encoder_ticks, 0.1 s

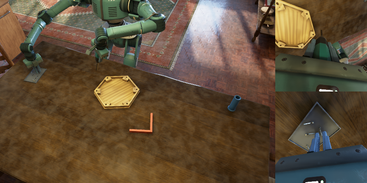R joints 48 47 -53 71 63 -84 -49, 512 -379 27, 0 0 -100, -91 42 0, 10. L joints 106 41 -102 95 -60 78 21, 456 124 274, -15 -31 -94, -47 -81 35, 34. Torso joints 400. Base. Camera 1259 702 1111, -59 -24 -77, -38 92 0
2589,2585,1445,2861,2765,1088,1493,10,3251,2511,887,3130,1364,2937,2284,34,400,0,0,2048

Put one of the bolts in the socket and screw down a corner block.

2584,2588,1446,2856,2765,1094,1495,10,3251,2512,888,3130,1365,2938,2283,0,401,0,0,2048
